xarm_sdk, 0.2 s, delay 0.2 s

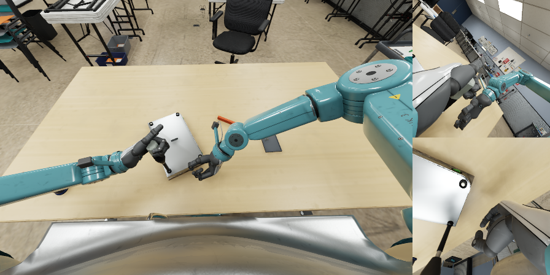R 301 54 864, -21 94 -28, -26 -33 -91, 4, tips 18 33 106, 18 60 108, 7 44 74. L 312 97 999, -33 -94 7, -94 34 2, 0, tips 66 -95 80, 22 -39 75, 5 -36 73. Base. Head -1 58. Camera 131 -2 1368, 53 -1 -85, -2 -100 0
right.set_servo_cartesian([301.5, 53.7, 863.8, -106.9, 18.4, 7.4])
right.set_gripper_position(33)
right.move_thumb(18.0, 33.3, 105.9)
right.move_index(18.1, 60.5, 107.9)
right.move_middle(6.7, 43.7, 73.5)
left.set_servo_cartesian([312.3, 96.8, 998.7, 15.1, -85.7, 55.3])
left.set_gripper_position(0)
left.move_thumb(66.2, -94.5, 80.2)
left.move_index(21.9, -38.8, 74.9)
left.move_middle(4.9, -36.5, 72.6)
base.move(0.0, 0.0, 0.0)
head.move(-1.2, 57.7)

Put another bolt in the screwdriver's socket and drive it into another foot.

right.set_servo_cartesian([301.5, 53.7, 863.8, -106.9, 18.5, 7.4])
right.set_gripper_position(37)
right.move_thumb(18.0, 32.3, 106.1)
right.move_index(18.2, 61.1, 107.8)
right.move_middle(6.6, 43.7, 73.7)
left.set_servo_cartesian([312.2, 97.8, 994.8, 15.4, -85.8, 55.0])
left.move_thumb(64.5, -95.5, 80.2)
left.move_index(22.4, -40.2, 68.3)
left.move_middle(4.9, -39.2, 66.0)
